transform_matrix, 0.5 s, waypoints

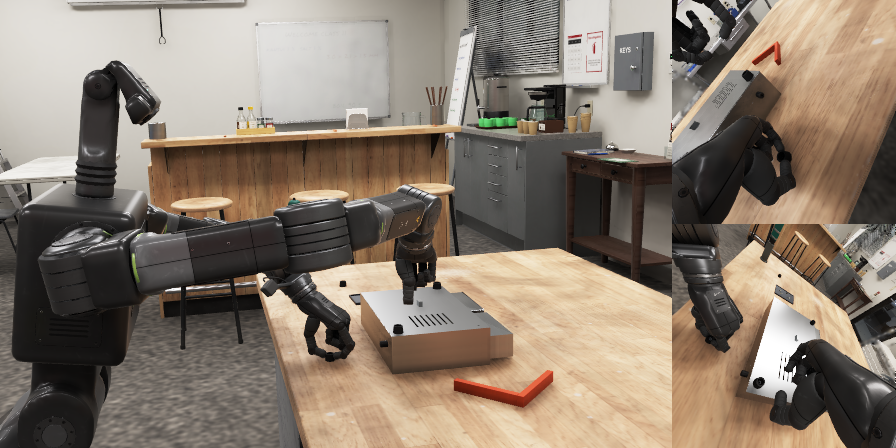R 593 29 897, -1 0 -100, 25 97 -1, 17, tips 17 24 106, 17 69 107, 6 43 74, -10 40 66, -21 39 59. L 455 127 760, 0 0 -100, -87 50 0, 6, tips 18 -33 106, 18 -62 107, 6 -45 63, -10 -42 57, -22 -41 51. Base. Camera 242 -1257 1303, 17 97 -19, 98 -18 -4
right matrix: -0.967 0.254 -0.006 0.593 0.254 0.967 -0.005 0.029 0.004 -0.006 -1.000 0.897; gripper: 0.017; thumb: 0.017 0.024 0.106; index: 0.017 0.069 0.107; middle: 0.006 0.043 0.074; ring: -0.010 0.040 0.066; little: -0.021 0.039 0.059
left matrix: -0.496 -0.869 -0.003 0.455 -0.869 0.496 0.000 0.127 0.001 0.002 -1.000 0.760; gripper: 0.006; thumb: 0.018 -0.033 0.106; index: 0.018 -0.062 0.107; middle: 0.006 -0.045 0.063; ring: -0.010 -0.042 0.057; little: -0.022 -0.041 0.051
base: 0.000 0.000 0.000

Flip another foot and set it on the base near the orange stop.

right matrix: -0.967 0.253 0.000 0.587 0.253 0.967 -0.004 0.022 -0.001 -0.004 -1.000 0.906; gripper: 0.018; thumb: 0.016 0.024 0.106; index: 0.017 0.070 0.107
left matrix: -0.496 -0.868 0.002 0.456 -0.868 0.496 -0.010 0.128 0.008 -0.007 -1.000 0.769; gripper: 0.000; thumb: 0.018 -0.038 0.103; index: 0.019 -0.056 0.105; middle: 0.006 -0.045 0.062; ring: -0.010 -0.043 0.055; little: -0.022 -0.042 0.051
